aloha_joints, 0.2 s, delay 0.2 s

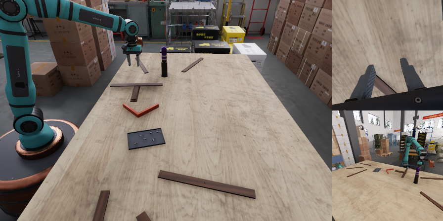R joints -21 9 102 0 69 -52, 681 243 80, 0 0 -100, -96 29 0, 46. Base. Camera 732 -994 572, 10 81 -58, 99 -13 -1
[-0.374, 0.155, 1.782, -0.004, 1.206, -0.906, 0.42, 0.000, 0.000, 0.000]

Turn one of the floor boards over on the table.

[-0.374, 0.293, 1.652, 0.001, 1.198, -1.363, 0.42, 0.000, 0.000, 0.000]
